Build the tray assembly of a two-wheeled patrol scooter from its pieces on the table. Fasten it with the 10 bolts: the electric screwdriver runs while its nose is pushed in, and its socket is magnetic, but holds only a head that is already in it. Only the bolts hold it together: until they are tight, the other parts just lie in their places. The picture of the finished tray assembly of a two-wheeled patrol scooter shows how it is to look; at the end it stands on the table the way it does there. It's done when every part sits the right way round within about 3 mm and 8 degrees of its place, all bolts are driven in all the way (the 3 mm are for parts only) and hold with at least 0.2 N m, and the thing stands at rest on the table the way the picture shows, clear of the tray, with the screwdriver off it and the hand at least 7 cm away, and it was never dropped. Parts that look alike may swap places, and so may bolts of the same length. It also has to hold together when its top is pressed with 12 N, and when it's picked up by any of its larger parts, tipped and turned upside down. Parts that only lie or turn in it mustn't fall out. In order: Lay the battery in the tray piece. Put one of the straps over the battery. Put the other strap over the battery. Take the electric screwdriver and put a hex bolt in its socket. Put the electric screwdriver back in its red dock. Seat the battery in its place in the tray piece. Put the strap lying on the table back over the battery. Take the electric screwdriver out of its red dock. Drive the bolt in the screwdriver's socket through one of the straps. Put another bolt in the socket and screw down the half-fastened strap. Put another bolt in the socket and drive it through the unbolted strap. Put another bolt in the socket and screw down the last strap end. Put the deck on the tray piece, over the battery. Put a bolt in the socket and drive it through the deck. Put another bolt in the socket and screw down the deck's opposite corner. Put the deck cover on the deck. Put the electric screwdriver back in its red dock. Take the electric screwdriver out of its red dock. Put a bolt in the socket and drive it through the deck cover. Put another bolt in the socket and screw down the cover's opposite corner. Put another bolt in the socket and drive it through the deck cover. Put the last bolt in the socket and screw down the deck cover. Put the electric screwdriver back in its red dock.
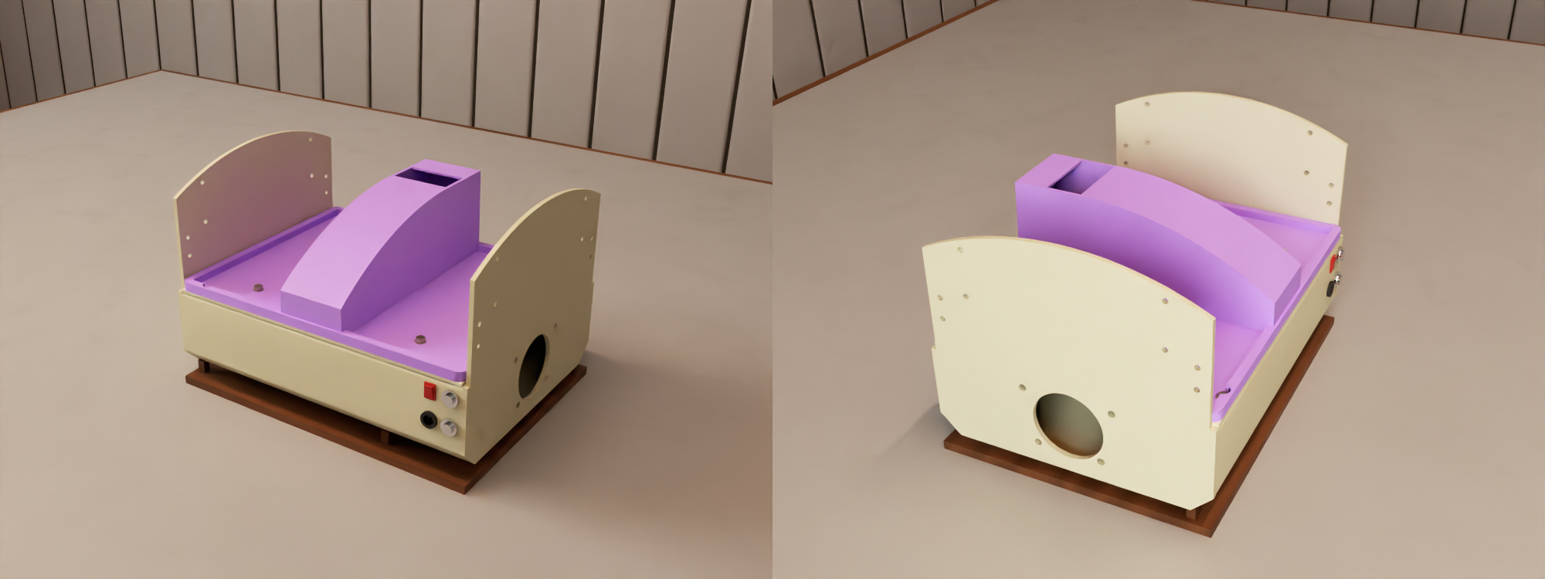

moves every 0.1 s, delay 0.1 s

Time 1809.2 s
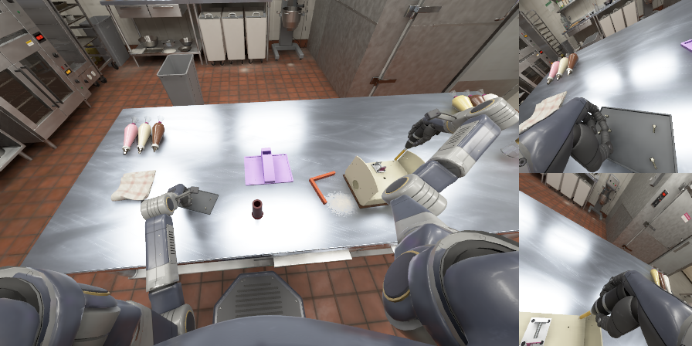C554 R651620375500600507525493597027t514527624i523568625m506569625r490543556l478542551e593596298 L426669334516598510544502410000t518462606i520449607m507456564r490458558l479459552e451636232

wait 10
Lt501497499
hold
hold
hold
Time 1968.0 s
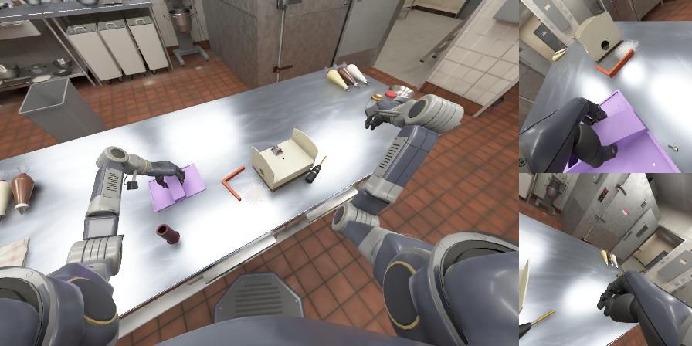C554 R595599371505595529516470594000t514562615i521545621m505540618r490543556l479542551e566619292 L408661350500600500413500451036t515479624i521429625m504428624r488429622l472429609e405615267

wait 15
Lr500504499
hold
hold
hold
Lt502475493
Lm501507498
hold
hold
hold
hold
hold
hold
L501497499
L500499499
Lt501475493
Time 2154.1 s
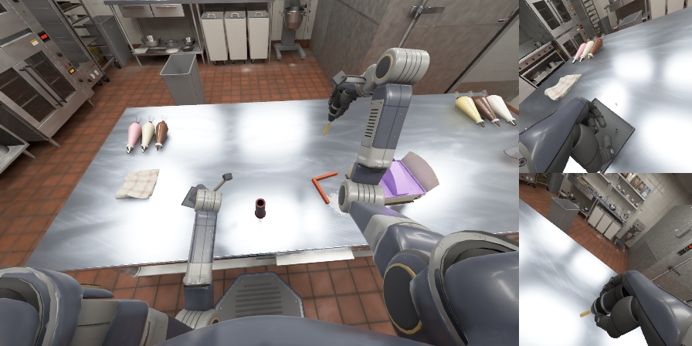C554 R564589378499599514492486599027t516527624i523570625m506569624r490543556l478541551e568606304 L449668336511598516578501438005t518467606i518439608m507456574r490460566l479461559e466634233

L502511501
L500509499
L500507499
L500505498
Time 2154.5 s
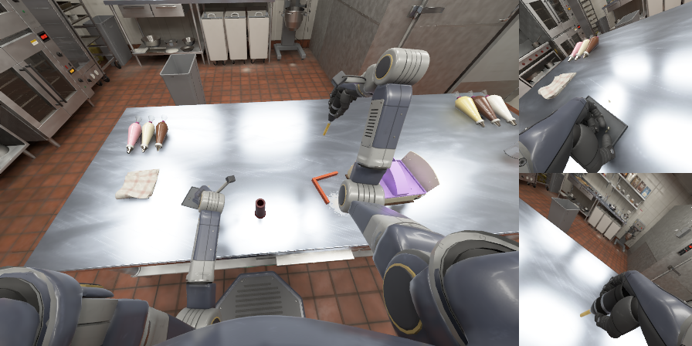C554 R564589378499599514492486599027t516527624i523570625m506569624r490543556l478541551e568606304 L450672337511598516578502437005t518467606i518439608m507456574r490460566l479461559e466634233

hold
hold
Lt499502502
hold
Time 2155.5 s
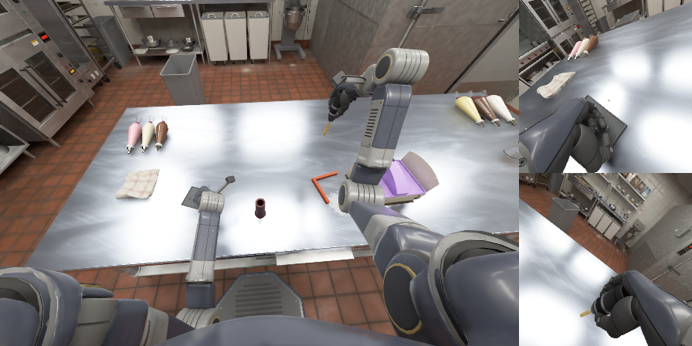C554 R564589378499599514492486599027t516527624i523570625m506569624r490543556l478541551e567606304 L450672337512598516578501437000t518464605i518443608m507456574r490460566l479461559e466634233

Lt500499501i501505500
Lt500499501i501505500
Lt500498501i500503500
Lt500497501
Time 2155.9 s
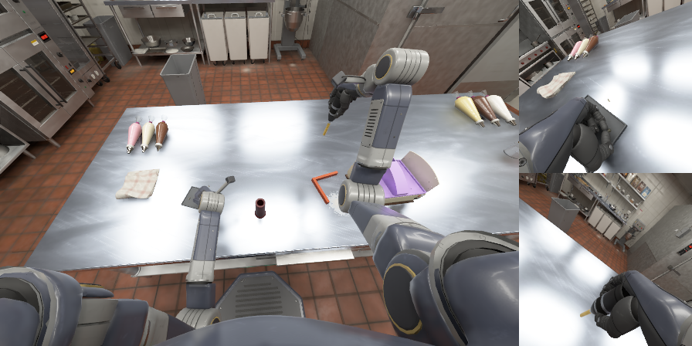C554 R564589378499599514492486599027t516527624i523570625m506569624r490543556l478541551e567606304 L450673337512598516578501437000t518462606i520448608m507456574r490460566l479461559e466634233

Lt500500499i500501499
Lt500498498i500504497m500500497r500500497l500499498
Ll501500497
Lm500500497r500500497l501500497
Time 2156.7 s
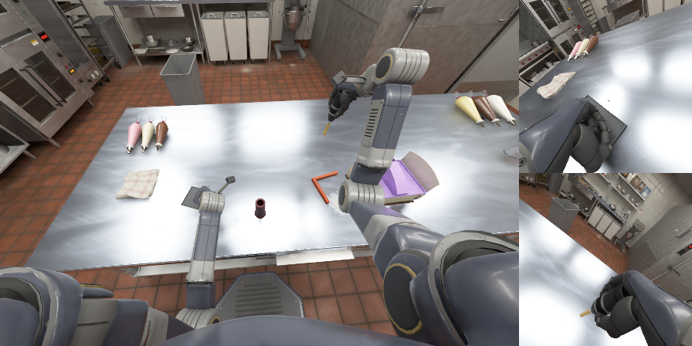C554 R564589378499599514492486599027t516527624i523570625m506569624r490543556l478541551e567606304 L450673337511598516578501437000t518462605i519449607m507456569r490460561l479461555e466634233

Lm500500497r500499498l500499498
Lm500500497
Lr500499499l500499499
Lr500499499l500499499
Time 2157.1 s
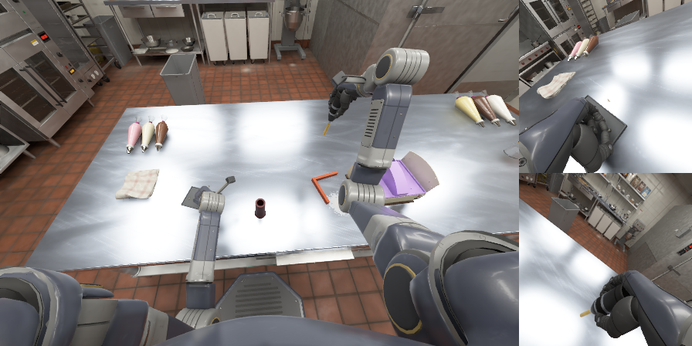C554 R564589378499599514492486599027t516527624i523570625m506569624r490543556l478541551e567606304 L450673337511598516578502437000t518462605i519449607m507456565r490459558l479459552e466634233

hold
Lr499499499
hold
L499500498
L499496498
L499492499r500499500
L500489498
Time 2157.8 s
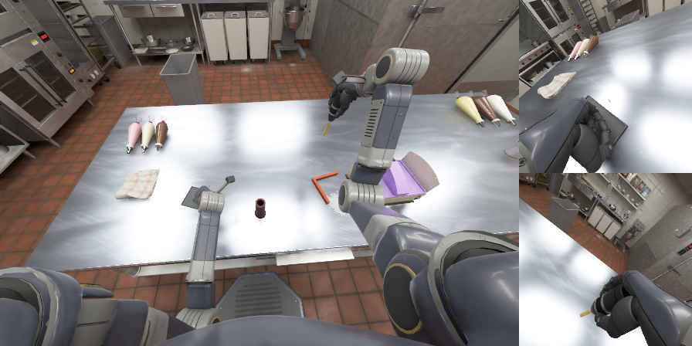C554 R564589378499599514492486599027t516527624i523570625m506569624r490543556l478541551e568606304 L450671337511598516578501437000t518462605i519449607m507456565r490458557l478459552e467634233

L499491498
hold
hold
hold
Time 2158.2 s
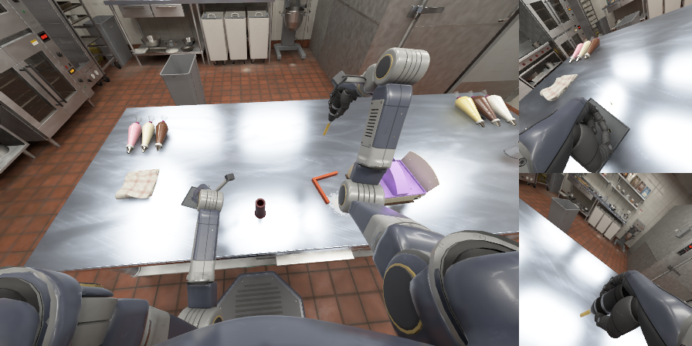C554 R564589378499599514492486599027t516527624i523570625m506569624r490543556l478541551e568606304 L450669337511598516578501437000t518462605i519449607m507456565r490457558l478459552e467634233

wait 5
Lt500497499
hold
Li501503498
hold
hold
hold
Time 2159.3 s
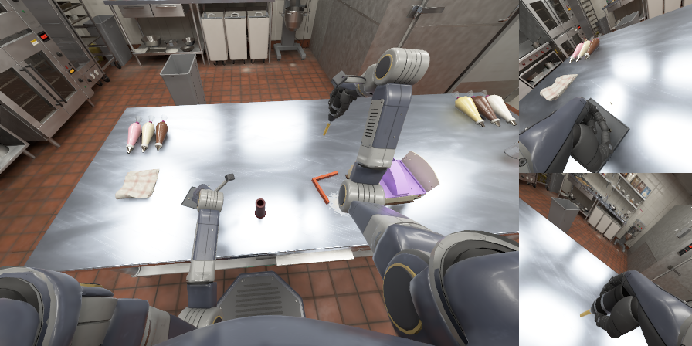C554 R564589378499599514492486599027t516527624i523570625m506569624r490543556l478541551e568606304 L450669337511598516578501437000t518462606i520449608m507456565r490457558l478459552e467634233

hold
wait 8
Lt501497499
hold
hold
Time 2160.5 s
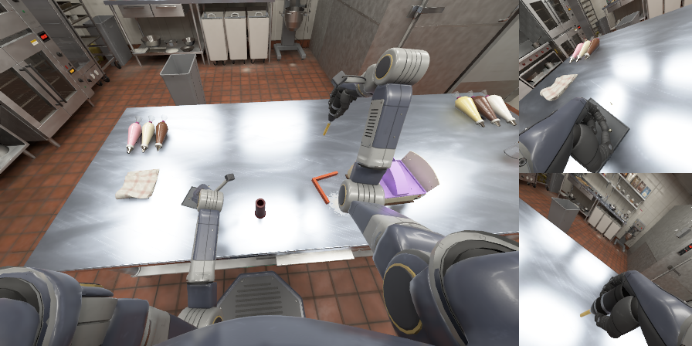C554 R564589378499599514492486599027t516527624i523570625m506569624r490543556l478541551e568606304 L450669337511598516578501437000t518462606i520449608m507456565r490457558l478459552e467634233

Rt503529488
hold
hold
Rt503529489
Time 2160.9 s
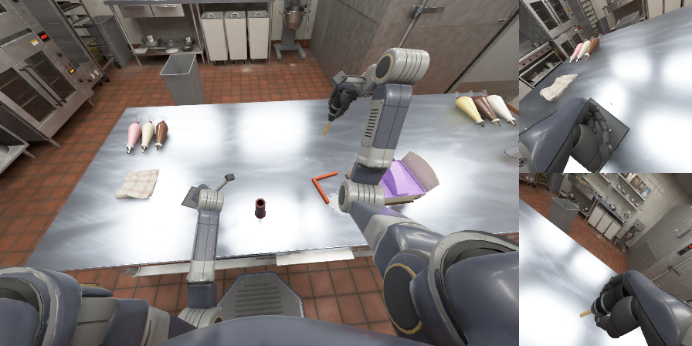C554 R564589378499599514492486599027t516527623i523570625m506569624r490543556l478541551e568606304 L450669337511598516578501437000t518462606i520449608m507456565r490457558l478459552e467634233

hold
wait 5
L499499499500505500500
L499500499500515500500
L498501499500526499500e464507493
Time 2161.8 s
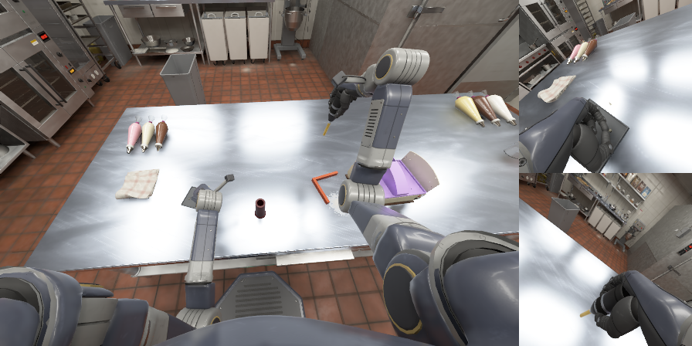C554 R564589378499599514492486599027t516527623i523570625m506569624r490543556l478541551e567606304 L450669337513598514570501429000t518462606i520449608m507456565r490457558l478459552e462635232

L498501500500537499500
L498499502501541500500
L498499503501538500500
L497502501501531500500
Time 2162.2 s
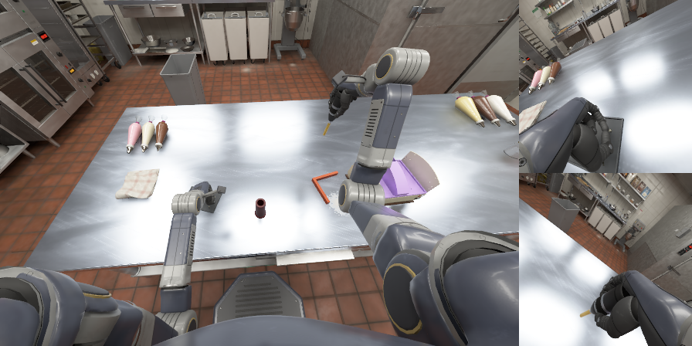C554 R564589378499599514492486599027t516527623i523570625m506569624r490543556l478541551e568606304 L450669338518598505521502402000t518462606i520449608m507456565r490457558l478459552e448636232

L498504500501518499500
L499506499500507499500
L500506498
L500504498500501500500
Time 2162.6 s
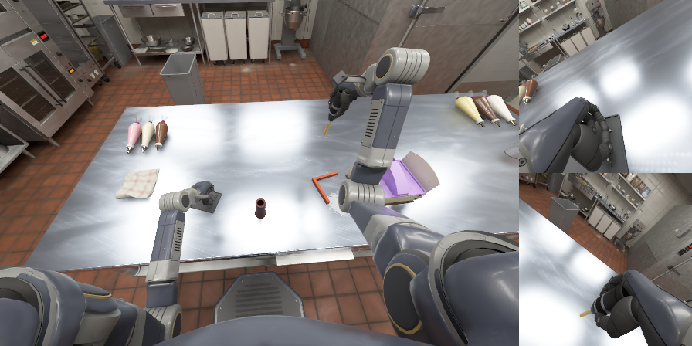C554 R564589378499599514492486599027t516527623i523570625m506569624r490543556l478541551e568606304 L450672338519598502503502400000t518461606i520449608m507456565r490457558l478459552e443636234

hold
L499501499
hold
hold
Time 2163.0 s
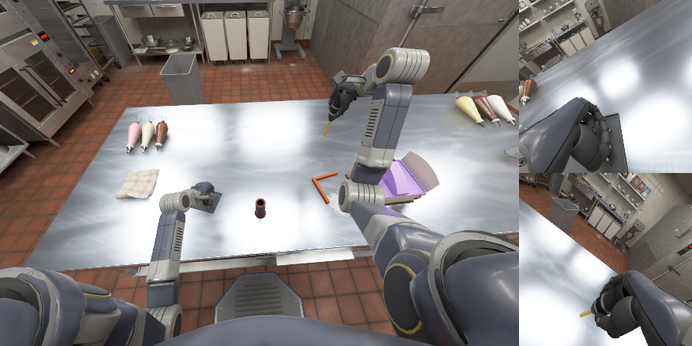C554 R564589378499599514492486599027t516527623i523570625m506569624r490543556l478541551e568606304 L449672338519598502503502400000t518462606i520449608m507456565r490457558l478459552e443636234

hold
hold
Lt500499500i500502499
Li500501500
Lt500501500i500499500
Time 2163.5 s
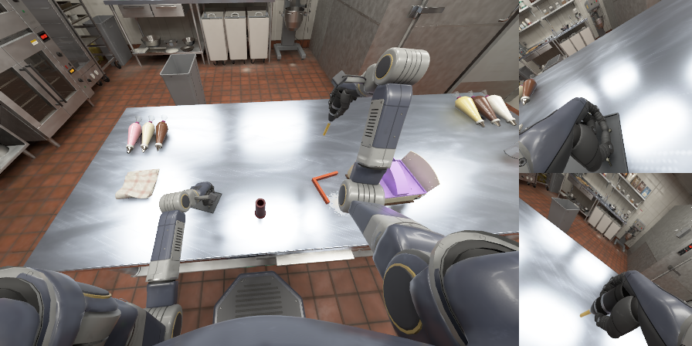C554 R564589378499599514492486599027t516527623i523570625m506569624r490543556l478541551e568606304 L449672338519598502503502400000t518462606i520449608m507456565r490457558l478459552e443636234

Lt500503500i500497500
hold
hold
Lt500502500
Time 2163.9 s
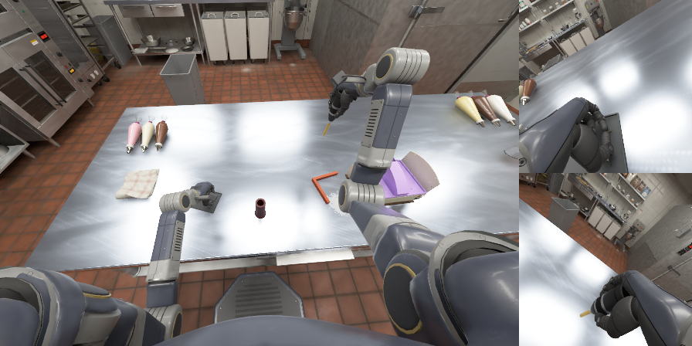C554 R564589378499599514492486599027t516527623i523570625m506569624r490543556l478541551e568606304 L449672338519598502503502400000t518464606i520446608m507456565r490457558l478459552e443636234

hold
Lt500505501i499494500m500500502r500501502l500501501
Lt500504501m500501505r500502503l500501504
Lm500500506r500501503l500501503
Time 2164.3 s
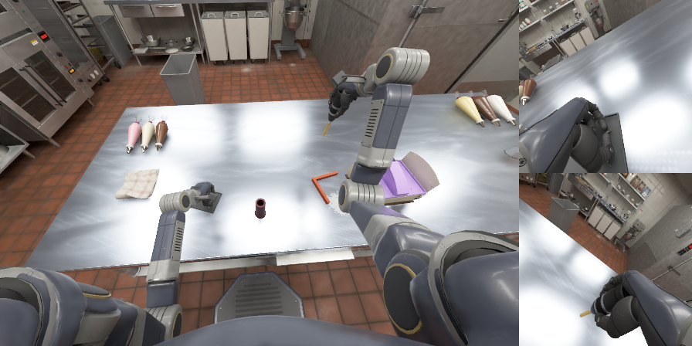C554 R564589378499599514492486599027t516527623i523570625m506569624r490543556l478541551e568606304 L450672338519598502503502400003t518468606i519442607m507456567r490459559l478460554e443636234

Lt500502501m499500506
Li499498501m499500504r500500502l500500502
Lm500500503r500500502
Lt499500500i499499500r500501505l501501504
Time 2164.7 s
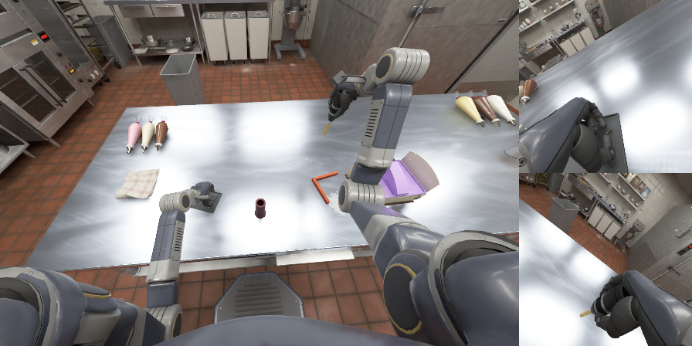C554 R564589378499599514492486599027t516527623i523570625m506569624r490543556l478541551e568606304 L449672338519598502503502400005t518469606i518440608m506457573r490459562l478460557e443636234

Lt500497499i500502499m501500500r500501503l501501502
Lt500496498i501503498m500500497r500500498l501500498
Lr500500497l501500497
Ri498484495 Lt500500501i500498501m499500502r500500502l500500502
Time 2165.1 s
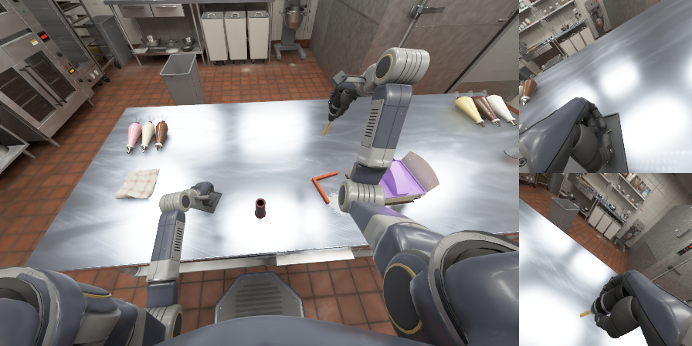C554 R564589378499599514492486599027t516527623i523570625m506569624r490543556l478541551e568606304 L449672338519598502503502400001t518465605i519443606m507456571r490460563l479461556e443636234

Li499497502m500500502r500500502l500500502
Lm500500502r500500502l500500502
Li499497502m500500501r500500501l500500501
Li499498501
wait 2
Li500498501
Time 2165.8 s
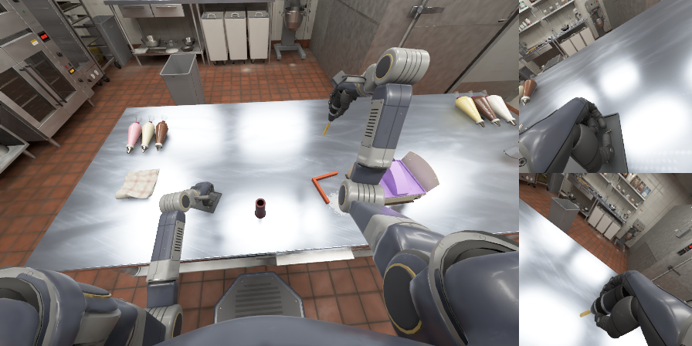C554 R564589378499599514492486599027t516527624i523569625m506569624r490543556l478541551e568606304 L449672338519598503503502400002t518466606i518441608m506457574r490460566l479461560e443636234

L500499499
L500494499i500497501
L499489498500497500500i499498500
L495484496500487500500i500500499
L493483494500479500500i500502499
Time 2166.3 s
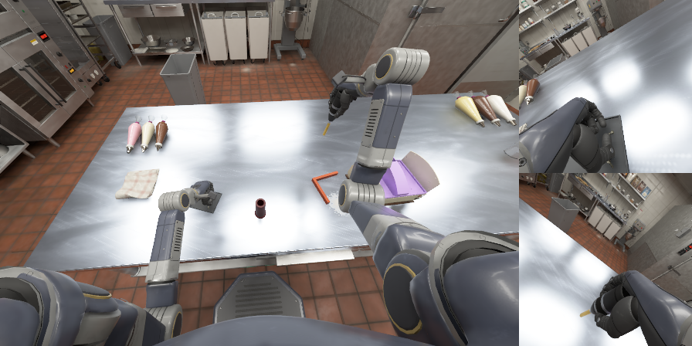C554 R564589378499599514492486599027t516527624i523569625m506569624r490543556l478541551e568606304 L449668337519598504512502401004t518466606i518438608m506457574r490460566l479461560e445636233

L493487494500478501500
Rt502529489 L493493495500482501500i500501500
L496497497500490500500
hold
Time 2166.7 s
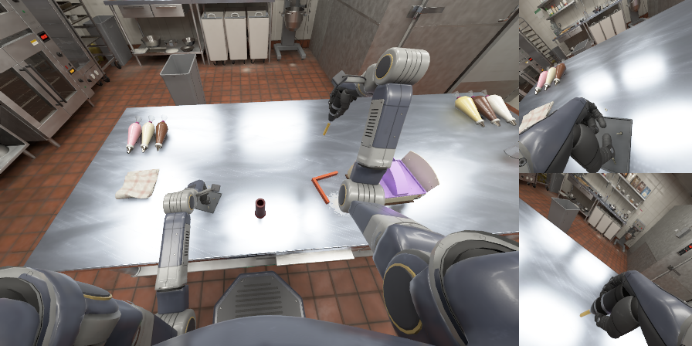C554 R564589378499599514492486599027t516527624i523569625m506569624r490543556l478541551e568606304 L446664336517598509537502407003t518467606i518440608m506457574r490460566l479461560e452636231

L499500499
Ri498485496
Rt503529489
hold
hold
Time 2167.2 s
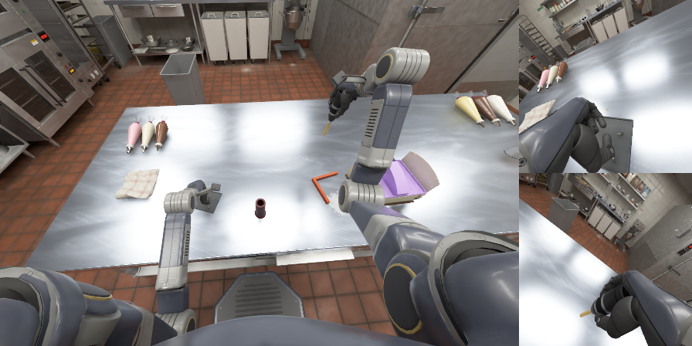C554 R564589378499599514492486599027t516527624i523569625m506569624r490543556l478541551e568606304 L446664336517598508537502407003t518467606i518440608m506457574r490460566l479461560e451636231

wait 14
L500500499500502500500
L501502499500507500500
L503504500500514500500
L505506500501520500500
L506508500501523500500
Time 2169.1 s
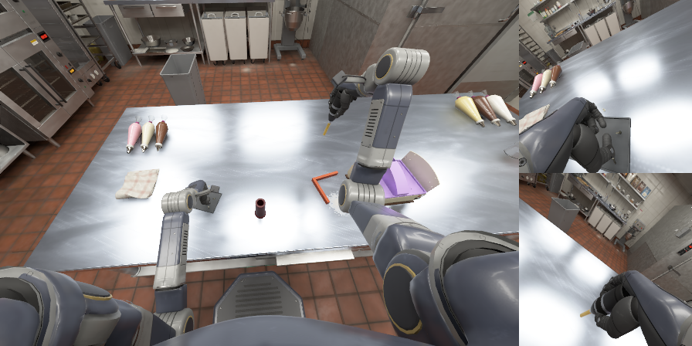C554 R564589378499599514492486599027t516527624i523569625m506569624r490543556l478541551e568606304 L447666336518598506522502402003t518467606i518440608m506457574r490460566l479461560e448636232

L506509501500522500500e468499508
L505509502500519500500
L502510501500512500500
L501509500500506500500
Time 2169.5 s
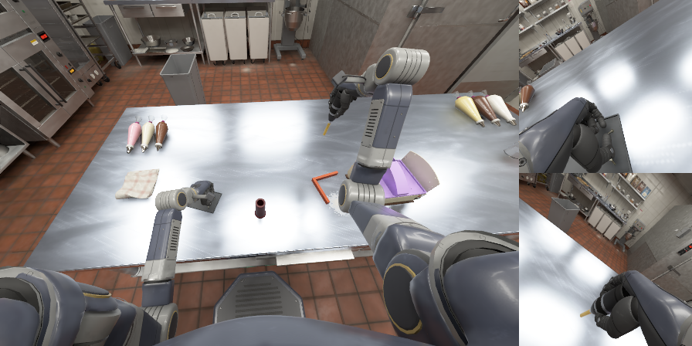C554 R564589378499599514492486599027t516527624i523569625m506569624r490543556l478541551e568606304 L450670337518598500491502400003t518467606i518440608m506457574r490460566l479461560e437636235

L500507499
L500505499
hold
hold
